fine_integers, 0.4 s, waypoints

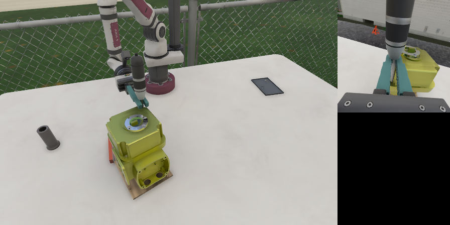R 401 -115 206, 95 27 -15, 28 -96 6, 10. Camera 866 -125 561, -74 15 -65, 22 97 -4
40114,-11451,20633,-22470,-3807,-19561,961

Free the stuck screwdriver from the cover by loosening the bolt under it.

39933,-11435,20640,-22453,-3746,-19481,2288
